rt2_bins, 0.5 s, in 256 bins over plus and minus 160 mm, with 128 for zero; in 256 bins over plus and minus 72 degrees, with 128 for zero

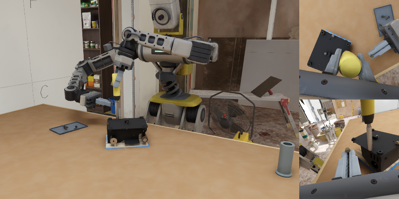R 381 -128 126, -16 97 -16, 99 17 0, 4. L 434 -50 232, 27 -23 -94, -65 -76 0, 34. Base. Camera 1280 602 418, -84 -48 -23, -50 87 0

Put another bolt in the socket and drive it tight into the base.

0 128 128 128 128 128 128 254 128 128 134 128 128 128 199 128 128 128
